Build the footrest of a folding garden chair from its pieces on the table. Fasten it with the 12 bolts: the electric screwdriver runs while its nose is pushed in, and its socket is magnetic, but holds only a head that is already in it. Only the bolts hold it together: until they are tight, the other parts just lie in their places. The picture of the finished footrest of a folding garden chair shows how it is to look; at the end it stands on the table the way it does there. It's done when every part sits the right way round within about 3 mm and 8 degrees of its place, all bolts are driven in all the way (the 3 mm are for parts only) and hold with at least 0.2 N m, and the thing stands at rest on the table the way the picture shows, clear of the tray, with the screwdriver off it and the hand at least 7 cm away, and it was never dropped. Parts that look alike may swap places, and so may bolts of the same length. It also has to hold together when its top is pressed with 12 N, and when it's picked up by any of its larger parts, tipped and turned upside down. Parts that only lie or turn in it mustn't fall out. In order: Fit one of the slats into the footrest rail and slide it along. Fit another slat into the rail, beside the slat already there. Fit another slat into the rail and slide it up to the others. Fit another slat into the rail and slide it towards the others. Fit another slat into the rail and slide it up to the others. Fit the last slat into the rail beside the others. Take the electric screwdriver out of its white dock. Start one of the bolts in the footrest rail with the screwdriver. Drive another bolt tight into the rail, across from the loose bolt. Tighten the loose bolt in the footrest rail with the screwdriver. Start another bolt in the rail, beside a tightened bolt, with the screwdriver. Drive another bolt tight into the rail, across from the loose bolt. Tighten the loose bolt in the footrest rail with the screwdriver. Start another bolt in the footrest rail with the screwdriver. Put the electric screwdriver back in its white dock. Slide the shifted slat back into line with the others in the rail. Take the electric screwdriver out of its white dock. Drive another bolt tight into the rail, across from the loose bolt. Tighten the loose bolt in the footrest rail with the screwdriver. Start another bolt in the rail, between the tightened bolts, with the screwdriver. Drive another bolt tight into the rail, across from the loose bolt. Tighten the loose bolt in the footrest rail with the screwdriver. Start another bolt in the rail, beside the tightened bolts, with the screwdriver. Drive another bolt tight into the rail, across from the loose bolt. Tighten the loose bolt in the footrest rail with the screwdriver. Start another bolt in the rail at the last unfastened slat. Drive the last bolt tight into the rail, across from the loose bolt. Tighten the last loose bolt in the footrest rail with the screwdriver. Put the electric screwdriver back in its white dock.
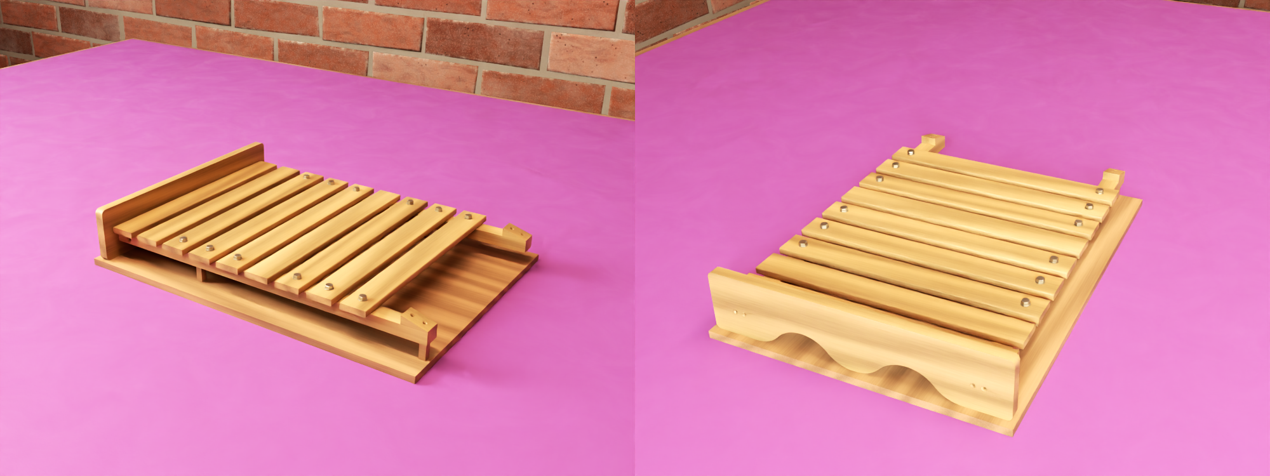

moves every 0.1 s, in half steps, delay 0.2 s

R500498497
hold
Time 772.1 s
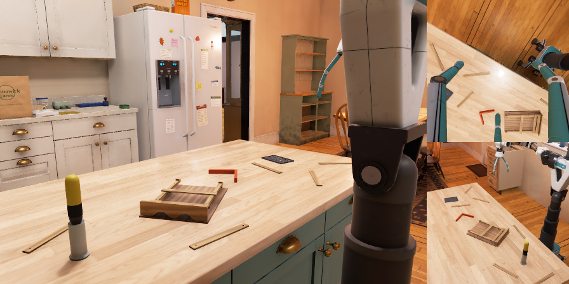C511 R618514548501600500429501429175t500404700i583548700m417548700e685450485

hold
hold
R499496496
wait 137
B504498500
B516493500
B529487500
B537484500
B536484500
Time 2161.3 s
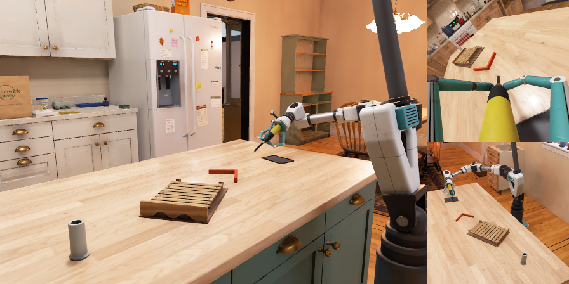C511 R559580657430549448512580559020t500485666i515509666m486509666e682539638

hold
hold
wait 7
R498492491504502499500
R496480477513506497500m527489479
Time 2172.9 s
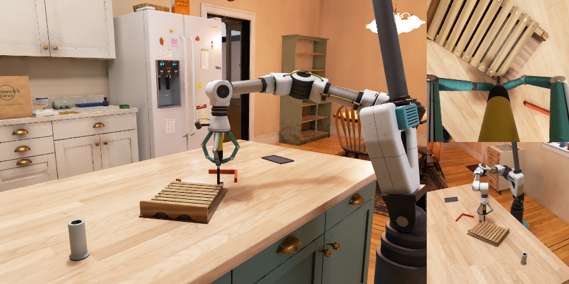C511 R502582548497600497519503598020t500485666i515509666m487509666e587505584

hold
hold
Ri470487477
Re492538509
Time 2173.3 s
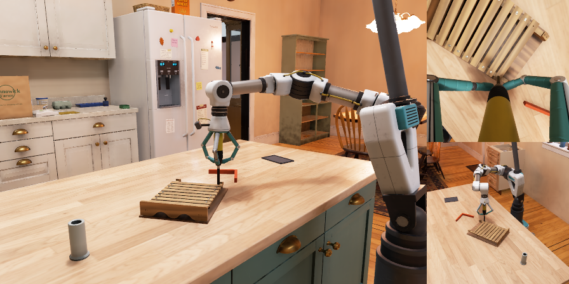C511 R502582548497600497519503598020t500485666i515509666m487509666e587505584

hold
R502500499i470487478
R502494496
Ri470487477
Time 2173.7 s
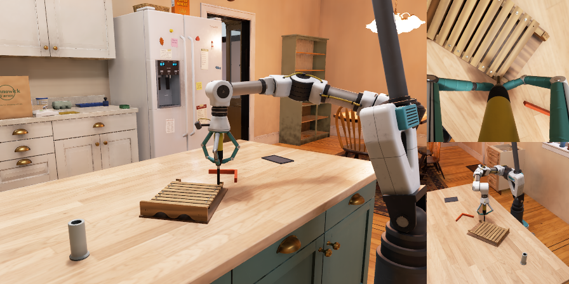C511 R502582548497600497519503598020t500485666i515509666m487509666e586509585

R502498496
Ri470487478
hold
hold
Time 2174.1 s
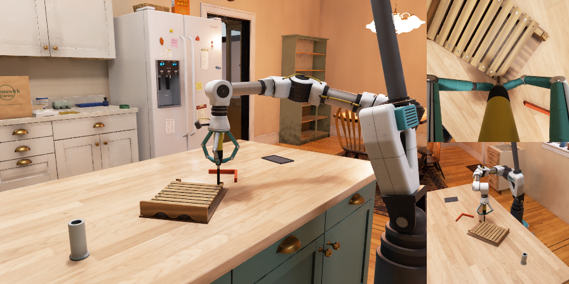C511 R502582547498600498519503598020t500485666i515509666m487509666e586509585

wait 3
R505498493505500503500
R509500489512500508500
R513500484519500513500
R513500481522500513500m526489480
R513502481523500514500
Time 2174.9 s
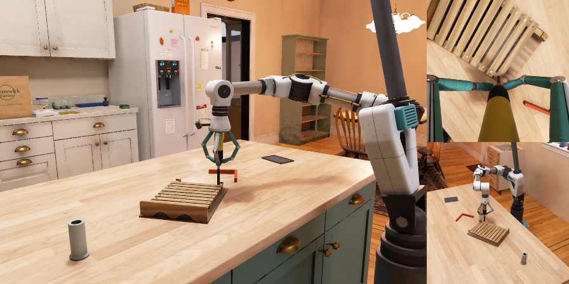C511 R503582547495600502519499598020t500485666i515509666m487509666e587506585

R513502481523500514500
R513504481523500514500
R513504481523500514500
R513504481522500513500
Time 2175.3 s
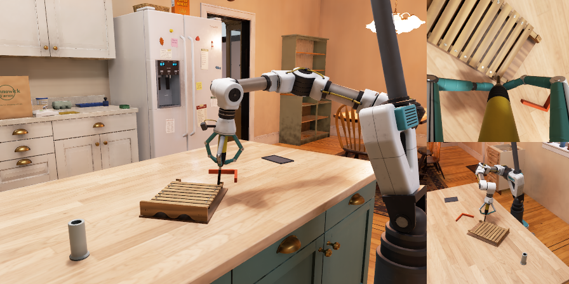C511 R504582545487598513519489598020t500485666i515509666m487509666e588501583

R513506481522500513500
R513506481522500513500
R513508481523500514500i471487478
R511504485518500511500
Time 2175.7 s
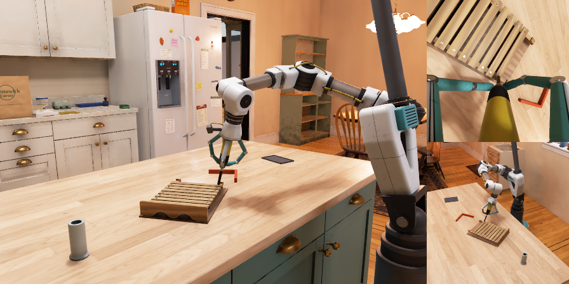C511 R505583543479594526521478595020t500485666i515509666m487509666e588496579

R508498491
R506490495i471487479
R509482498i470487478
R514476498i470486477
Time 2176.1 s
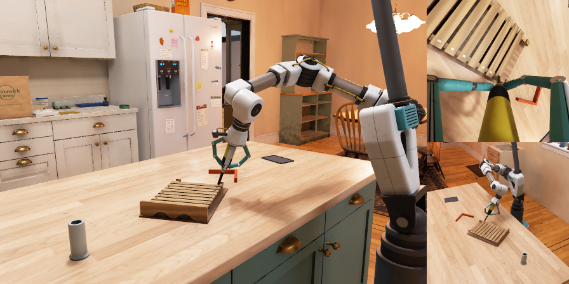C511 R506583542472589536522469593020t500485666i515509666m487509666e588492574

R517474498
R516478497499500498500i470487477
hold
hold
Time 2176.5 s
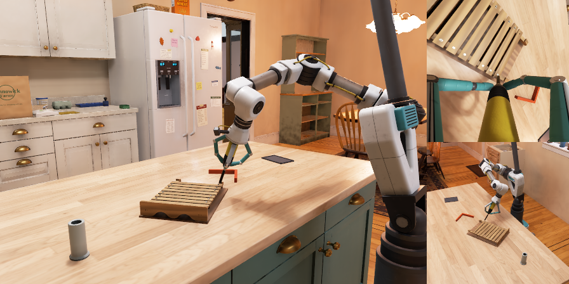C511 R508580541472589536522469593020t500485666i515509666m486509666e589490575

Rt500515490
hold
hold
hold
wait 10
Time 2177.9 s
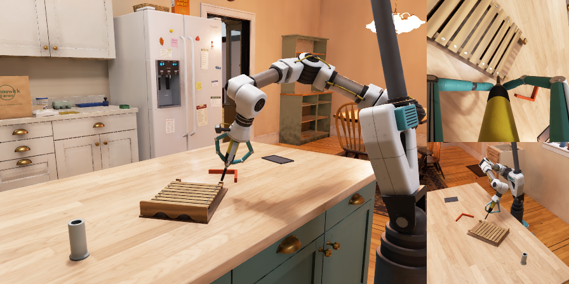C511 R509579541473589536522470593020t500485666i514509666m486509666e590489575

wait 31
Rm525489480
hold
Ri470486477
hold
hold
hold
hold
hold
hold
hold
R502486499
R502476499
R502468499
R503470497
R503478497
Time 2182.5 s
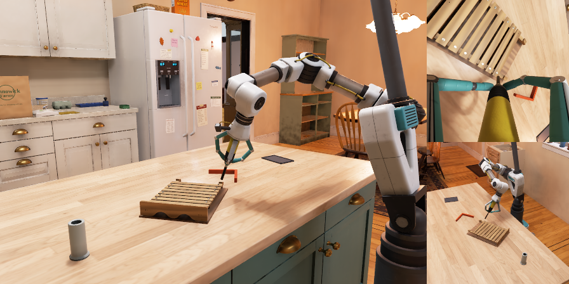C511 R509577541473589536522469593020t500485666i514509666m486509666e590488575

R502486499
hold
R502494499
hold
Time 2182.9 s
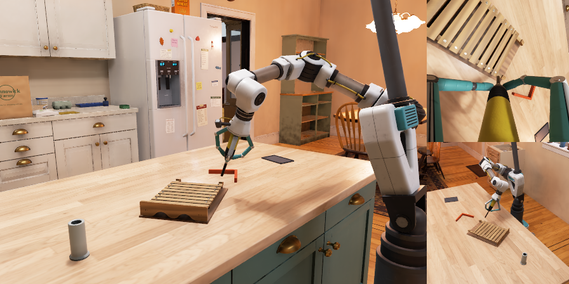C511 R509575541473589536522470593020t500485666i514509666m486509666e591487575

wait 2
B500494500
B501482500
B502466500
B503452499
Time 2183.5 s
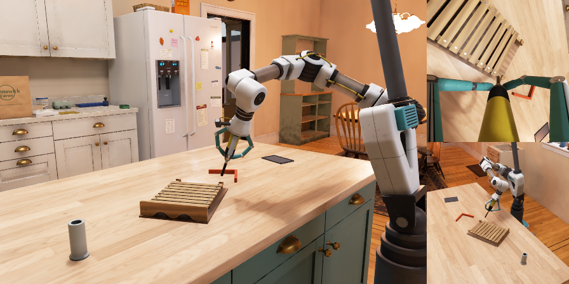C511 R509575541473589536522469592020t500485666i514509666m486509666e593487577

B503444499
Rm526489481 B503444499
B503450499
Ri471486477 B502462500
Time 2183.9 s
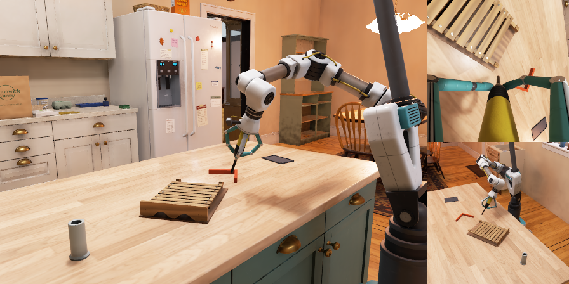C511 R525574560472589536523470593020t500485666i514509666m486509666e610486597

B501478500
B501492500
hold
hold
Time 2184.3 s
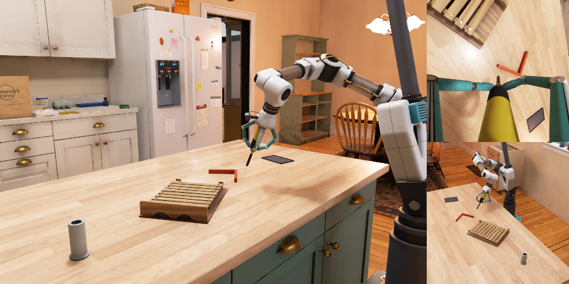C511 R535574570472589535522470593020t500485666i514509666m486509666e613489599

hold
hold
hold
hold
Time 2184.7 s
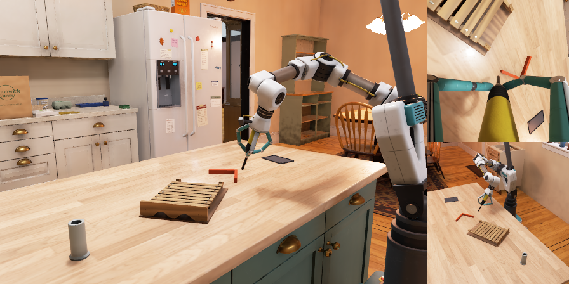C511 R532575568473589537522469592020t500485666i514509666m486509666e617487605

hold
hold
hold
hold
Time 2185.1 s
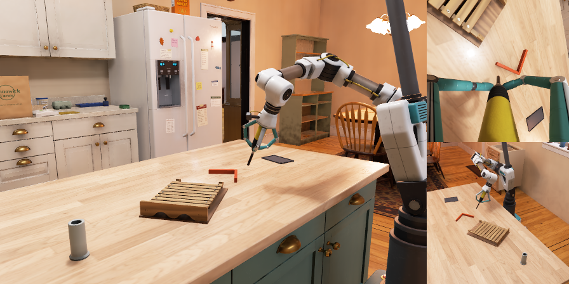C511 R536574573472589535523471593020t500485666i514509666m486509666e616488604

hold
hold
R515490511 B500501500
hold
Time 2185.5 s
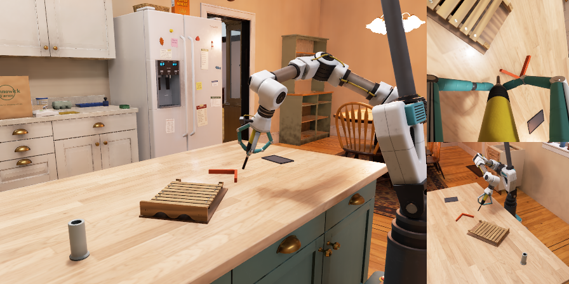C511 R532575568473589537522469592020t500485666i514509666m486509666e617487605

hold
hold
hold
hold
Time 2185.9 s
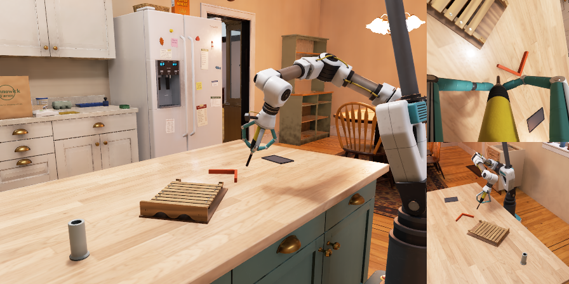C511 R535574570472589535523470593020t500485666i514509666m486509666e615488602

hold
hold
hold
hold
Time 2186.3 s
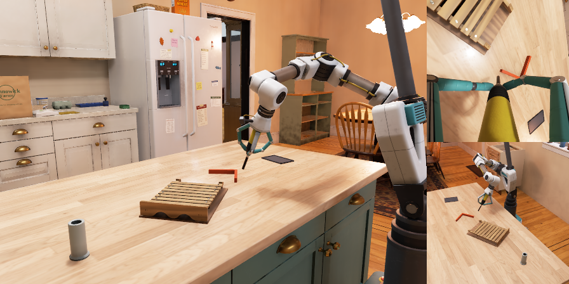C511 R533575568473589536522469592020t500485666i514509666m486509666e616487604

hold
hold
hold
hold
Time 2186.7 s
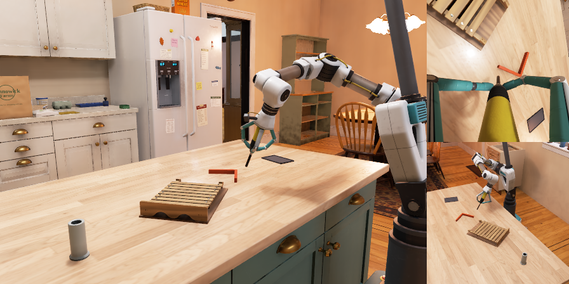C511 R533575569473589536522470593020t500485666i514509666m486509666e614488601

hold
hold
hold
hold
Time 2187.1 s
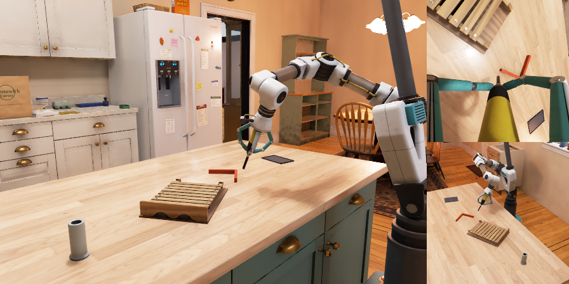C511 R532575568473589536522469592020t500485666i514509666m486509666e615487602

hold
hold
hold
hold
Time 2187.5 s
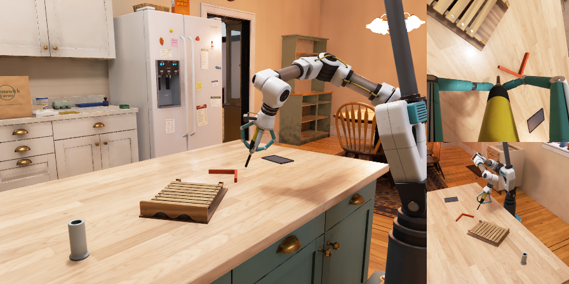C511 R533575569473589536522470593020t500485666i514509666m486509666e614488601

hold
hold
hold
hold
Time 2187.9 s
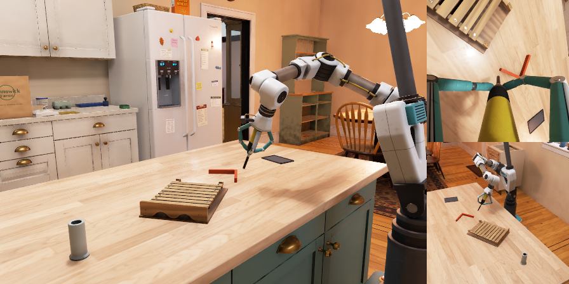C511 R533575568473589536522469593020t500485666i514509666m486509666e615487603

hold
Rm525489481
hold
Ri470486476
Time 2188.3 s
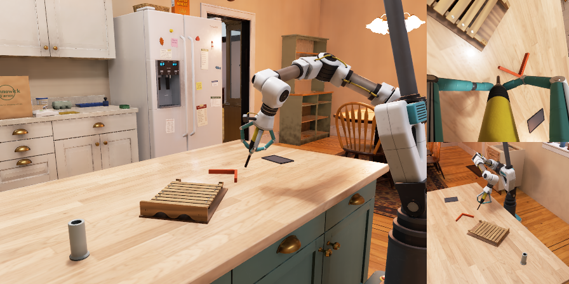C511 R533575569473589536522470593020t500485666i514509666m486509666e614488602

hold
hold
Ri471486477
hold
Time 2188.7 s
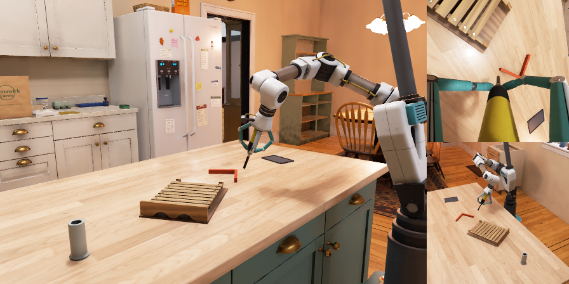C511 R533575568473589536522469593020t500485666i514509666m486509666e615487602

hold
Ri470486476
hold
Ri471486477
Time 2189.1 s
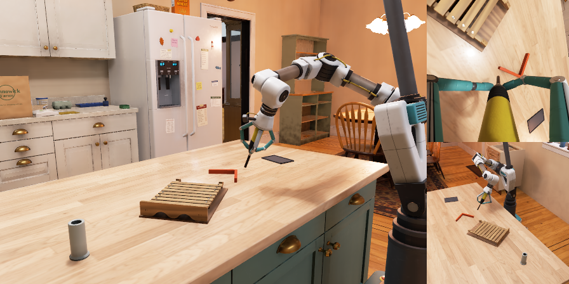C511 R533575569473589536522470593020t500485666i514509666m486509666e615487602

R505494503498502501500
R513486515494510502500
R520480533487522503500
R531476558480536507500i470486476
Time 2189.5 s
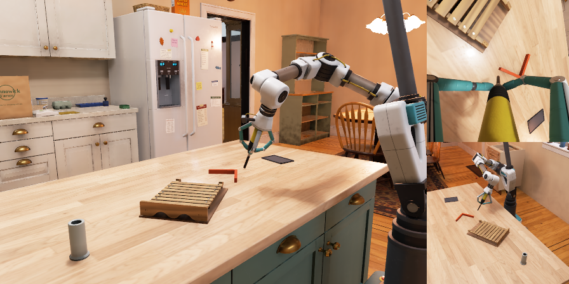C511 R533575569473589536523470593020t500485666i514509666m486509666e615487603

R543478580474546507500
R554482596474550507500
R562488605476550505500i471486477
R566494607477548504500
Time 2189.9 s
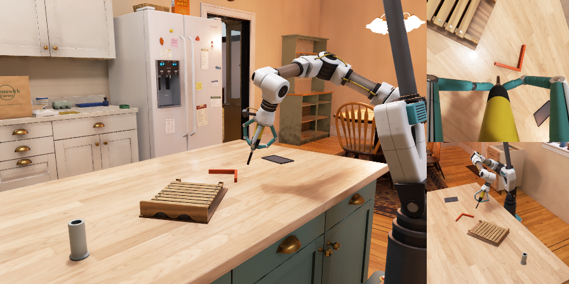C511 R537572576475592532539479590020t500485666i514509666m486509666e620486611

R567498608479546503500e578508596
R566500607480544501500i471486476
R568502606482544500500
R568508603482542500500
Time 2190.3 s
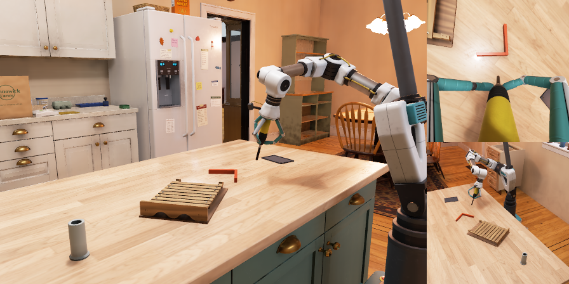C511 R550572597481595524566495575020t500485666i514509666m486509666e636487632

R566512604483542499500
R565512605483542499500e583524566
R565510605485544497500
R563512607485544497500
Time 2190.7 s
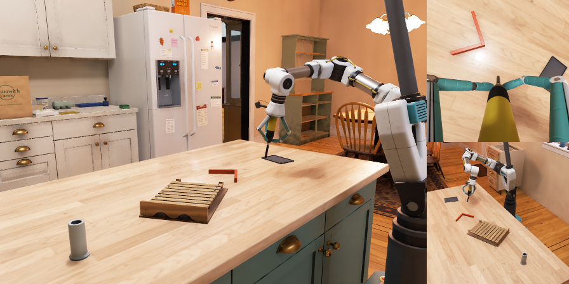C511 R561574614485597518583502556020t500485666i514509666m486509666e650490645

R562518605486546496500
R560522606485548495500
R561522604485552495500
R557522596485554495500
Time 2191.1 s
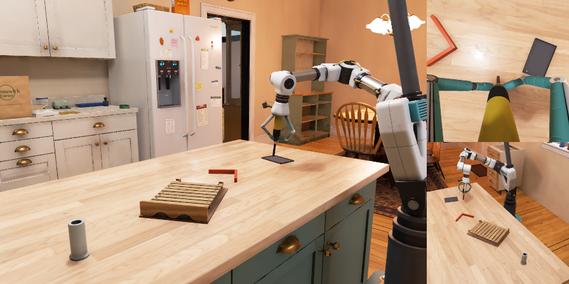C511 R571576630490599512593505536020t500485666i514509666m486509666e661494652

R548526583486552493500e544530526
R532526562488542492500
R518520540492530494500
hold
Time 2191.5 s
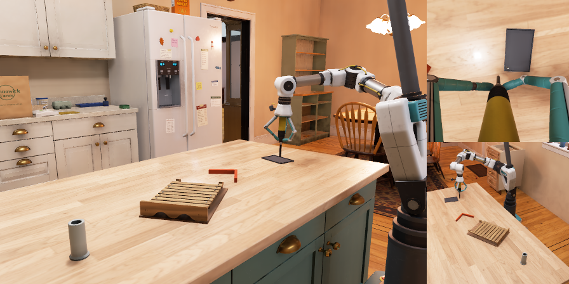C511 R582582648496600504600504502020t500485666i514509666m486509666e672500658

hold
R502496496
hold
hold
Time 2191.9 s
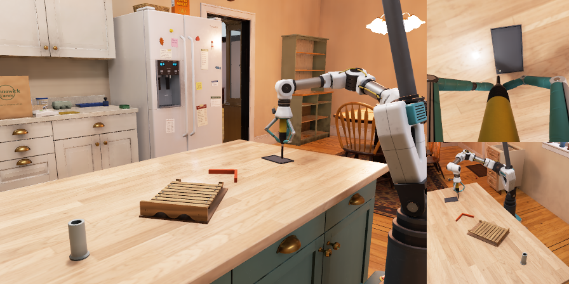C511 R584584652498600502600502493020t500485666i514509666m486509666e672501659

Rt500516490
hold
hold
Ri471485477
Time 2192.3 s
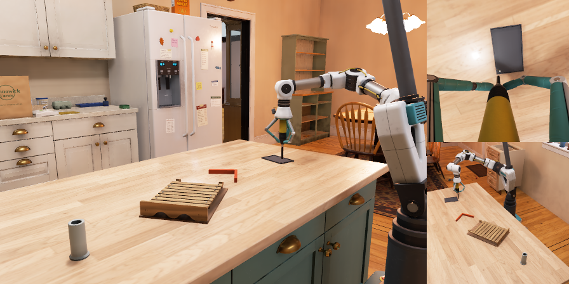C511 R583584652499600502600502493020t500485666i514509666m486509666e672501659

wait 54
R502496499
R501500502500496500500
R500502503500492500500
R498504507500488500500
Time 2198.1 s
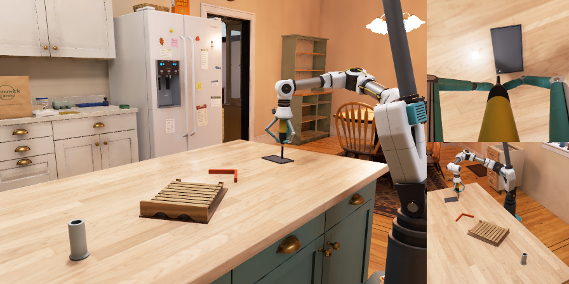C511 R584585652499600502600502493020t500485666i514509666m486509666e673501659

R498504507501486502500
R501504507501486502500
R501506507501488502500
R501506507500488500500
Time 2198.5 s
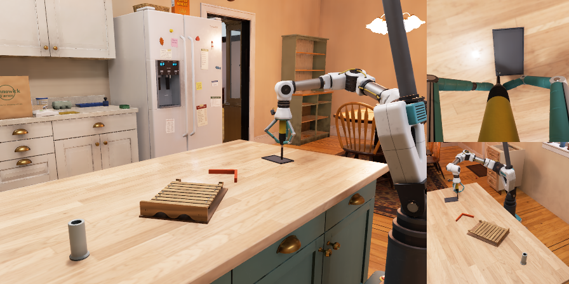C511 R583586653498600502600502500020t500485666i514509666m486509666e673503659

R500506506500488500500t500516489
R500504506500486500500
R500502506501488502500m525489482
R500502503
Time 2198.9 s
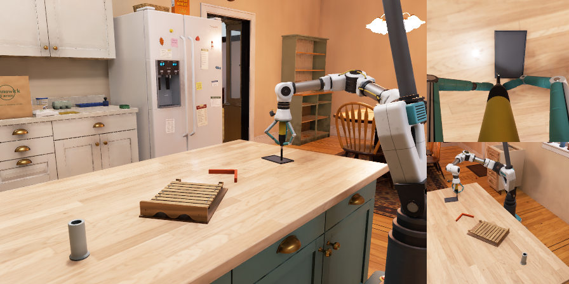C511 R583588655498600502600502508020t500485666i514509666m486509666e673504660

R500502500
R500502497
R500500497
R500500497
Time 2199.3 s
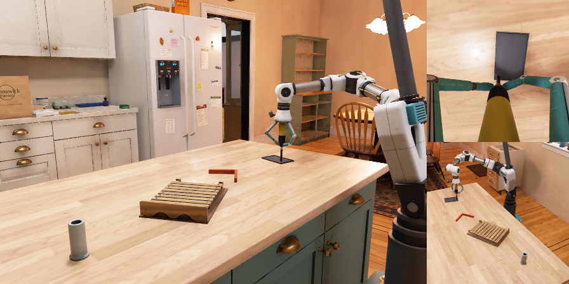C511 R583589656497600502599503511020t500485666i514509666m486509666e673505660

R500500497
R500502497
R500502497i471485476
R500496497
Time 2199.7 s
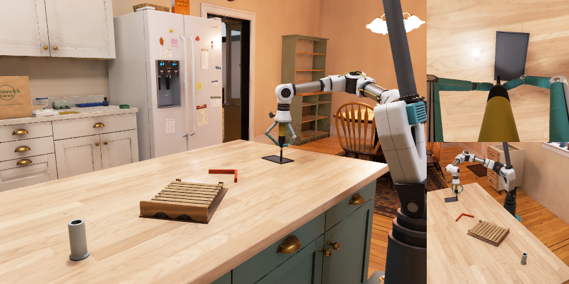C511 R583590656497600502599503511020t500485666i514509666m486509666e673505660

hold
hold
hold
hold
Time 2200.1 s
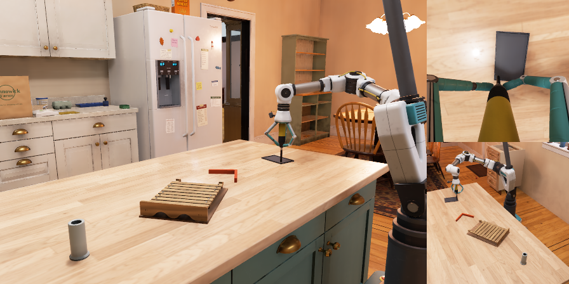C511 R583590656497600502599502511020t500485666i514509666m486509666e673505660

Ri471486477
hold
R500496497500494500500
R500498500500484500500i471485476
R500498503500472500500
R501498507500458500500
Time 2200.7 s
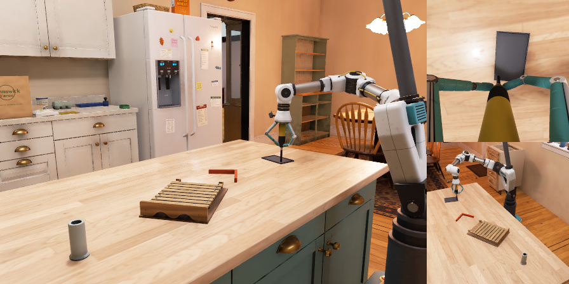C511 R583590656497600502599503514020t500485666i514509666m486509666e673506660

R501498510500450500500
R502498511500444500500
R502498511500442500500
R502498509500442500500
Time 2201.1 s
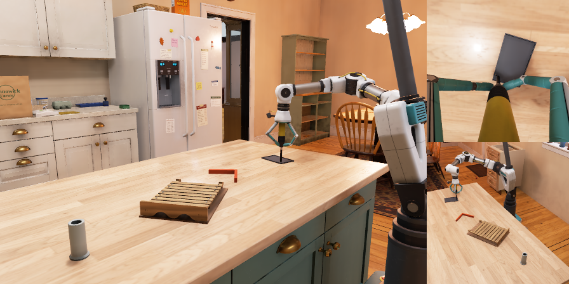C511 R583590658497600501592503540020t500485666i514509666m486509666e674507661

R501498507500450500500
R502498506502458499500
R501498504502472499500
hold
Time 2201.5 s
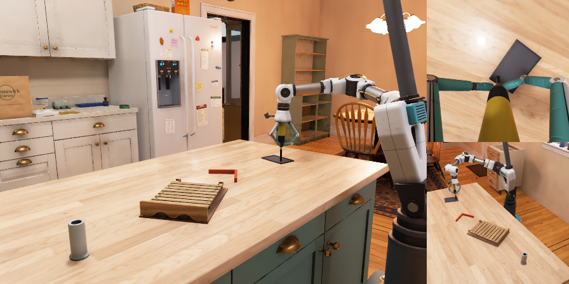C511 R583590659497600499577503563020t500485666i514509666m486509666e674509662

R500496497
R500492497
R505488496e504494499
R507484496
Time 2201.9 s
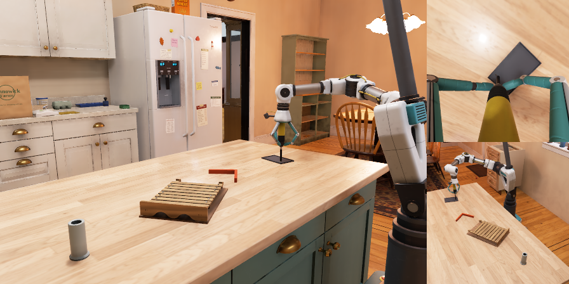C511 R584590660498600500571502570020t500485666i514509666m486509666e674510662

R513478494
R516478491
R515482493
hold
